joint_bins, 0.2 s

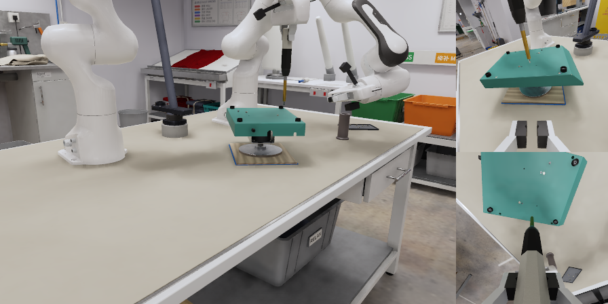R joints -23 9 76 111 -9 64 1, 429 86 367, 2 4 -100, -83 56 0, 28. L joints -1 34 -5 110 52 103 16, 528 236 170, -54 -81 -22, -79 58 -19, 10. Camera 1067 -962 345, -61 74 -28, 77 64 2

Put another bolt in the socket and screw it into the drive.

130 93 116 142 166 123 103 0 126 117 123 134 115 120 111 43
